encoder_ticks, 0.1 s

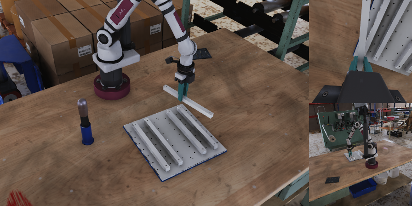R joints -30 28 118 -9 39 8, 298 179 80, -1 1 -100, 20 -98 -1, 17. Camera 1101 -553 968, -61 45 -65, 57 82 3
1701,2369,3393,1950,2491,2137,17

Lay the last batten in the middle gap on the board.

1800,2387,3369,1927,2498,2133,0
